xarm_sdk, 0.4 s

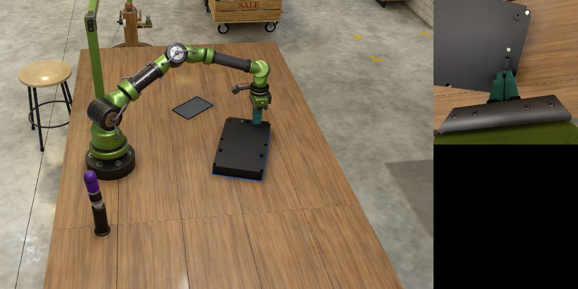R 548 143 815, 0 -1 -100, -3 100 -1, 6. Camera 143 -1389 1902, 13 78 -61, 99 -14 3
arm.set_servo_cartesian([548.0, 142.7, 815.3, -179.6, 0.1, -178.2])
arm.set_gripper_position(55)

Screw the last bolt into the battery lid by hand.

arm.set_servo_cartesian([546.1, 135.7, 814.3, -180.0, 0.3, -222.9])
arm.set_gripper_position(1)
